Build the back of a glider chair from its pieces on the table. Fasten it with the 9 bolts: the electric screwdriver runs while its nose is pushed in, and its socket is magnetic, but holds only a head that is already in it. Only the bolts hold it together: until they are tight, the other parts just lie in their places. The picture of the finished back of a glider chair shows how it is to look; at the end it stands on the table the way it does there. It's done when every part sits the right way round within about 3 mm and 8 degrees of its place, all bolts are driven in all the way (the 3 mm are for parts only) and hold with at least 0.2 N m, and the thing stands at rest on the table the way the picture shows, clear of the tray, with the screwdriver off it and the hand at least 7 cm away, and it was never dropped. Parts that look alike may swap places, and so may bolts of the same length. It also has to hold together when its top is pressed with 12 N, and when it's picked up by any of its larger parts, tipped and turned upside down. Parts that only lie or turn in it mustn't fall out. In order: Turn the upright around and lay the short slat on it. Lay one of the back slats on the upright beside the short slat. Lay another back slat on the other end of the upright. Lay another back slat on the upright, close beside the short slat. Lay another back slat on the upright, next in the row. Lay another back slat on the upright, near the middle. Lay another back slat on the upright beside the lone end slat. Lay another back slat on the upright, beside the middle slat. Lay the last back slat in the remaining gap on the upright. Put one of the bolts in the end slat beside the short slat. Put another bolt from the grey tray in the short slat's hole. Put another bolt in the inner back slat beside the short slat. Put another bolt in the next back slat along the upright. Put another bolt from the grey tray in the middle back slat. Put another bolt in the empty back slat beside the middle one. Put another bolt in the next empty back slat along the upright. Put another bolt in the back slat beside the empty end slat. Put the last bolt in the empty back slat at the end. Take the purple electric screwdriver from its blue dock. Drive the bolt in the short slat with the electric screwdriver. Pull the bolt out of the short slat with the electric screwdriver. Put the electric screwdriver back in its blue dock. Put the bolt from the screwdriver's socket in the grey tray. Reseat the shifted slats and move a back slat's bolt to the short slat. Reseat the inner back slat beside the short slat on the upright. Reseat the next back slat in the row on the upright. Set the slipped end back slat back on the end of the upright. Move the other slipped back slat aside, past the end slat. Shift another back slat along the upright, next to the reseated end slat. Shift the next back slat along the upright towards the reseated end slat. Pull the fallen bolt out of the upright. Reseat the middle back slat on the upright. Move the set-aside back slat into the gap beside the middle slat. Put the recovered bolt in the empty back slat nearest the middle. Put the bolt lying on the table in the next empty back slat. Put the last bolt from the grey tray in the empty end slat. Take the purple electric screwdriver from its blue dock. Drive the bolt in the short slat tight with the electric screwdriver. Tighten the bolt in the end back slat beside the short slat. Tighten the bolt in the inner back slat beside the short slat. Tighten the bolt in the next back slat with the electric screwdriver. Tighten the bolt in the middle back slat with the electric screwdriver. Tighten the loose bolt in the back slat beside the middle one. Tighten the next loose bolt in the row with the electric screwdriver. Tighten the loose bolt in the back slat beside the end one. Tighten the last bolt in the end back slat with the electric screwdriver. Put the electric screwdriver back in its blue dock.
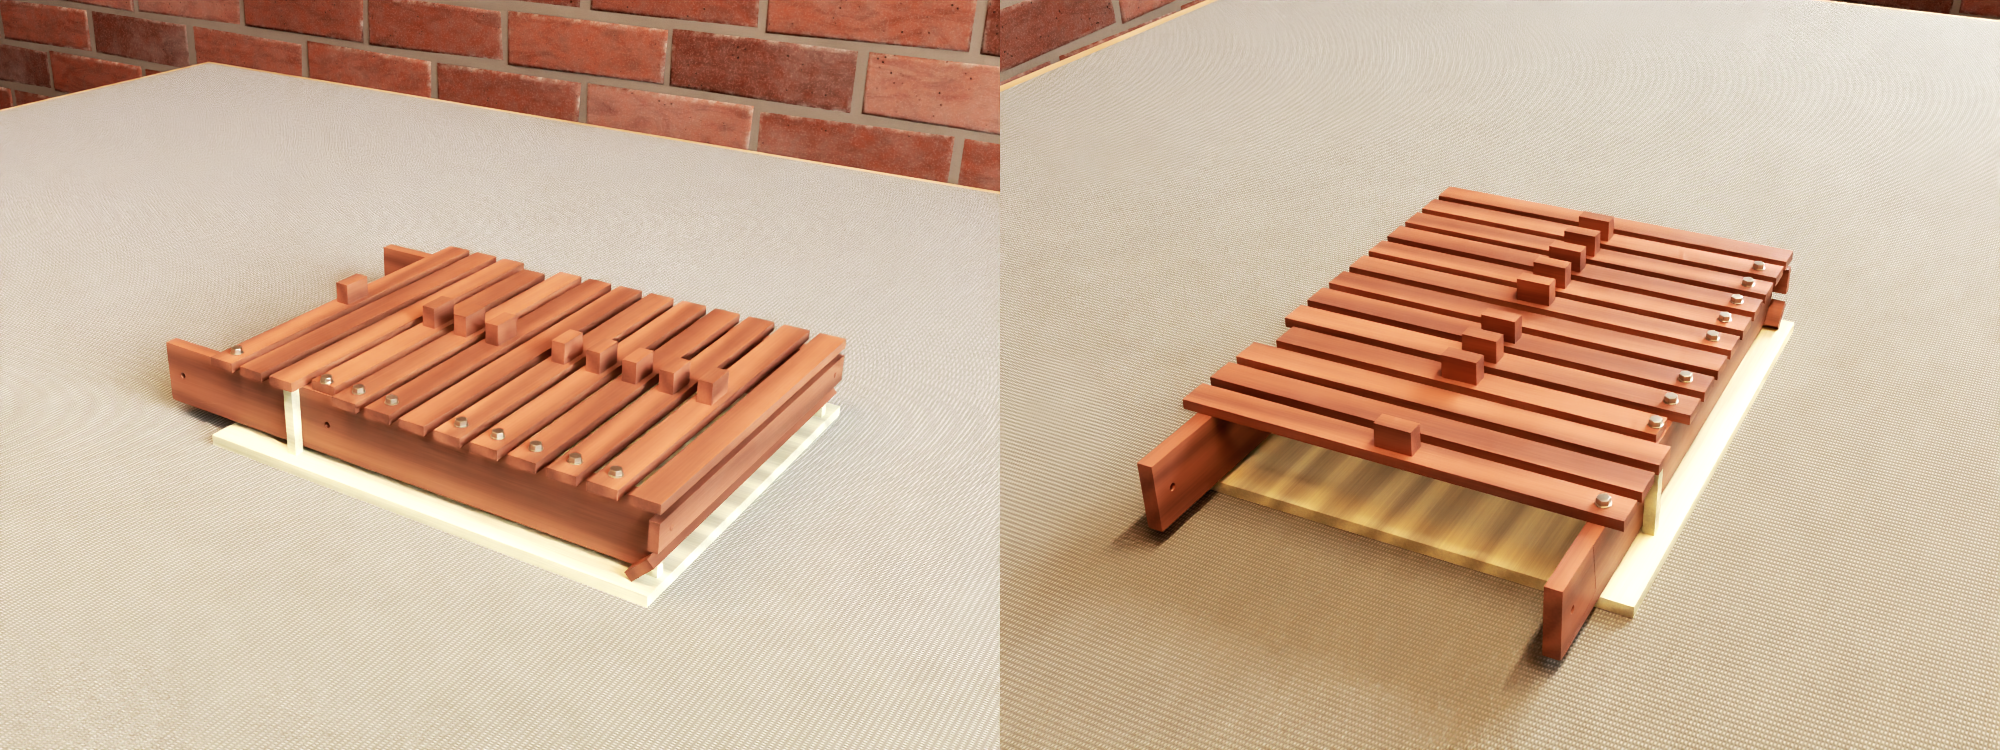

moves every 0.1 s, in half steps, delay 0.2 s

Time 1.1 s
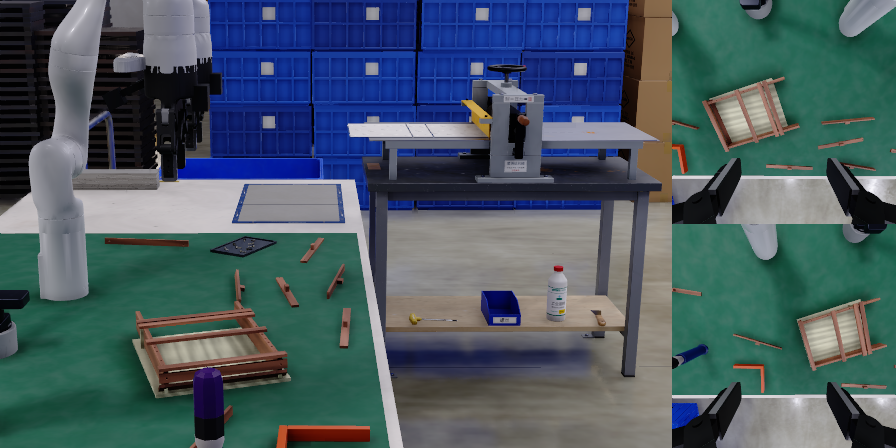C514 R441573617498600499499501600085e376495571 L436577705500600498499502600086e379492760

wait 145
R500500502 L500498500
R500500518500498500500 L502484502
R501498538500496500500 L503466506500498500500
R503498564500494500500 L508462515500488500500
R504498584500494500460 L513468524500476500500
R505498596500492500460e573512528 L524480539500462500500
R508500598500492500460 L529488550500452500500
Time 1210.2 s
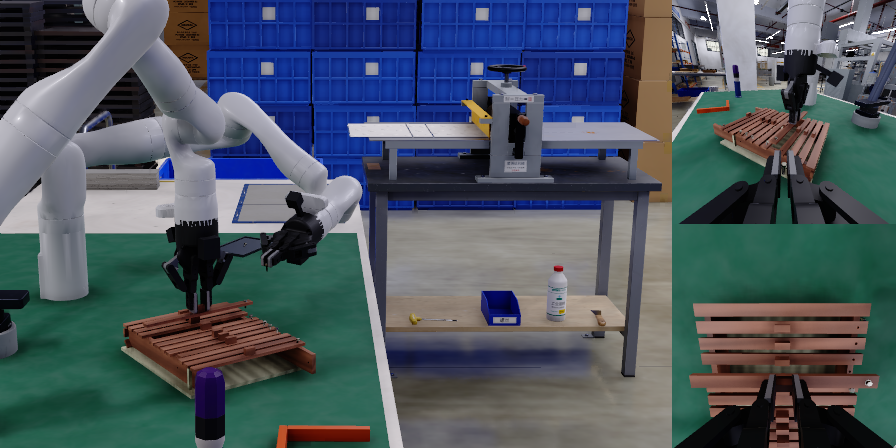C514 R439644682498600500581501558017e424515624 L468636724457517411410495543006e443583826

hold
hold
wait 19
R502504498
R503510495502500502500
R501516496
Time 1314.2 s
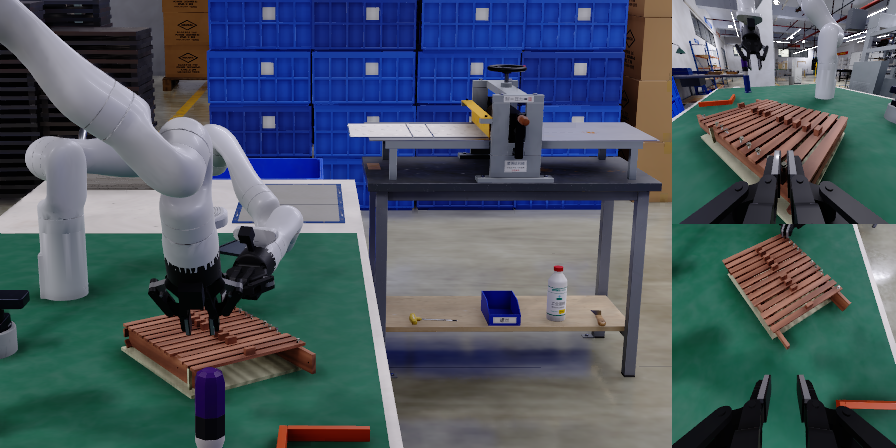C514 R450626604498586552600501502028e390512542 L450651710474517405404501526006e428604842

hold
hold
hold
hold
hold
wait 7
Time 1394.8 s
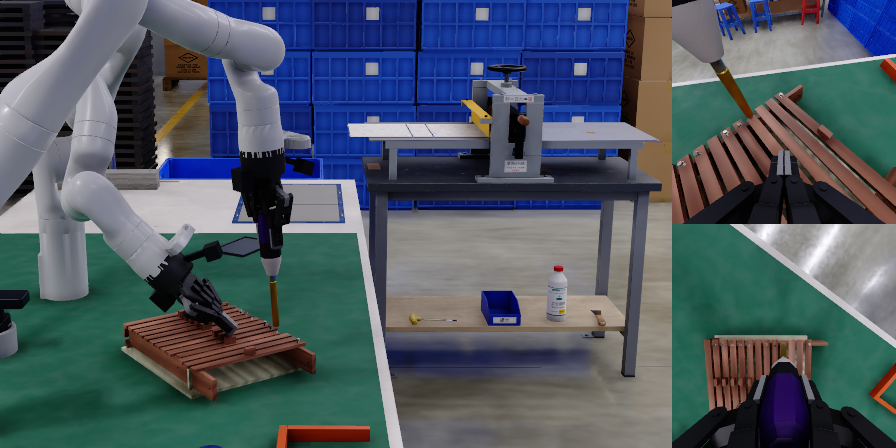C514 R471611671508599507558501419034e420509608 L454647661572570502494510401000e404524701

hold
hold
hold
hold
hold
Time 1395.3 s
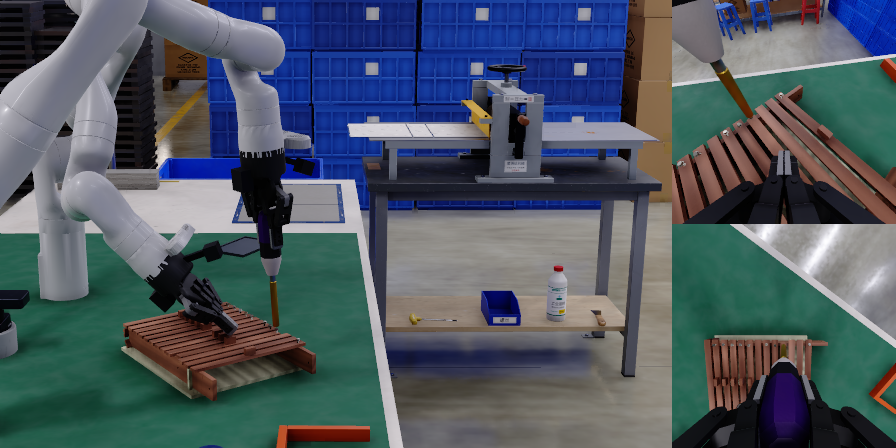C514 R471611671508599507558501419034e420509608 L454647661572570502494510401000e404524701

hold
hold
hold
hold
hold
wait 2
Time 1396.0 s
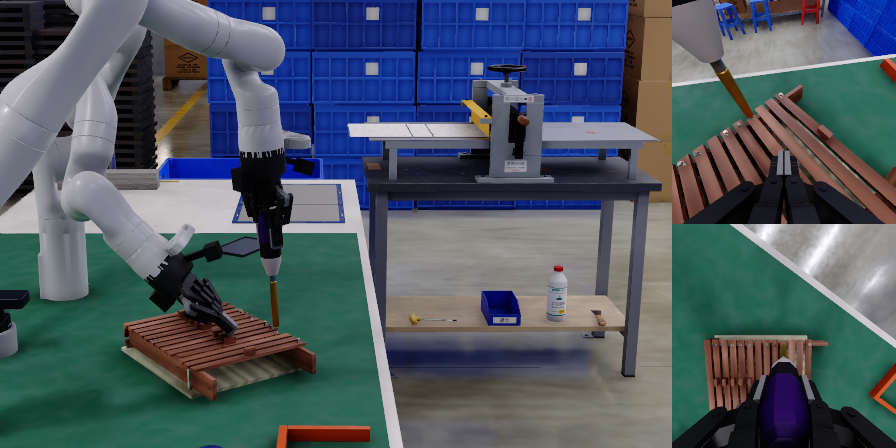C514 R471611671508599507558501419034e420509608 L454647661572570502494510401000e404524701

hold
hold
hold
hold
hold
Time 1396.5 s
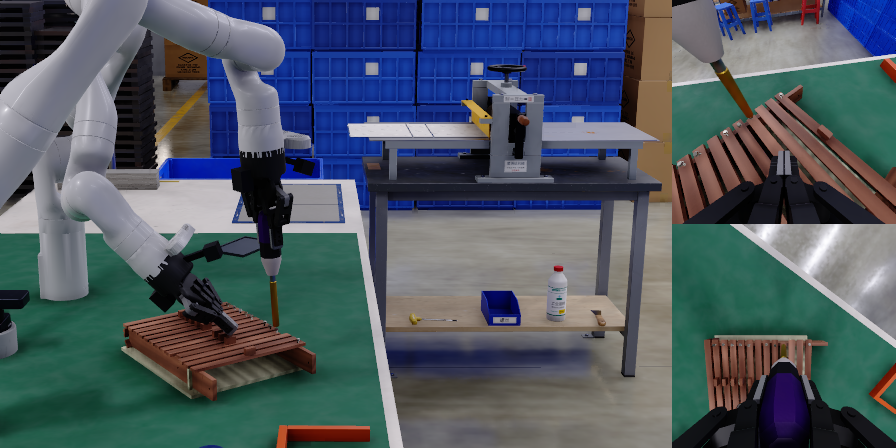C514 R471611671508599507558501419034e420509608 L454647661572570502494510401000e404524701

hold
hold
hold
hold
hold
hold
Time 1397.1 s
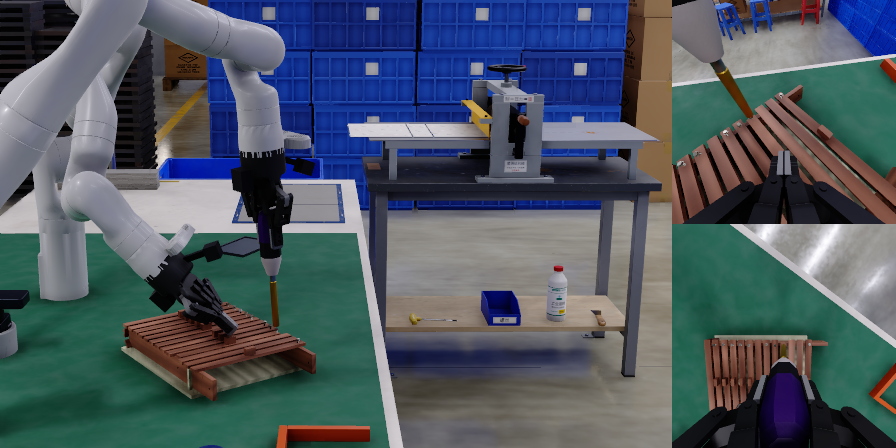C514 R471611671508599507558501419034e420509608 L454647661572570502494510401000e404524701

hold
hold
hold
hold
hold
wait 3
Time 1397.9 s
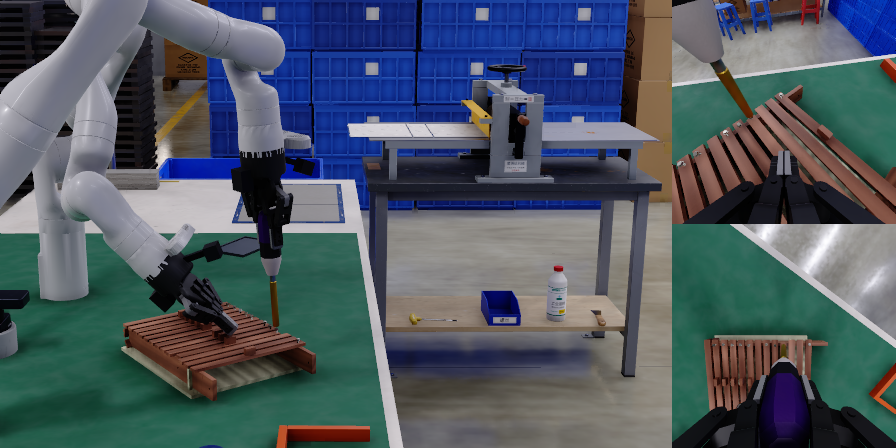C514 R471611671508599507558501419034e420509608 L454647661572570502494510401000e404524701

hold
hold
hold
hold
hold
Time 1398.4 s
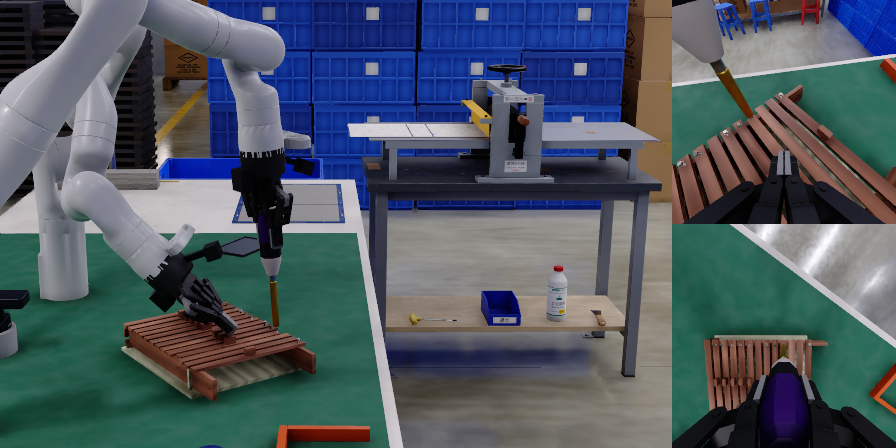C514 R471611671508599507558501419034e420509608 L454647661572570502494510401000e404524701

hold
hold
hold
hold
hold
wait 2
